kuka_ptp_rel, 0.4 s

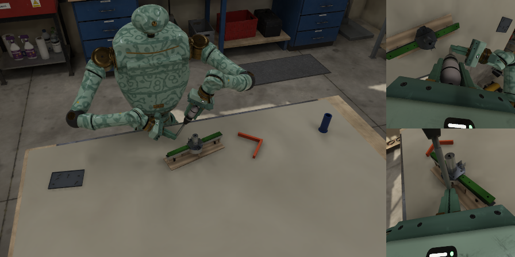R joints 55 38 -67 121 -136 51 -17, 440 20 100, 23 80 -56, 96 -27 0, 2. L joints 81 36 -52 108 139 -119 -87, 463 100 236, -12 -45 -88, -24 -85 47, 36. Torso joints 248. Base. Camera 1556 -194 1159, -72 20 -66, 27 96 0

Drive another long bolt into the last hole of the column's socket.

R: PTP_REL {A1 0.05, A2 -0.06, A3 -0.06, A4 -0.08, A5 0.02, A6 0.05, A7 -0.05}
R: GRIP(0.0)
L: PTP_REL {A1 -0.01, A2 0.04, A3 0.01, A4 0.05, A5 0.01, A6 0.02, A7 -0.01}
L: GRIP(26.3)
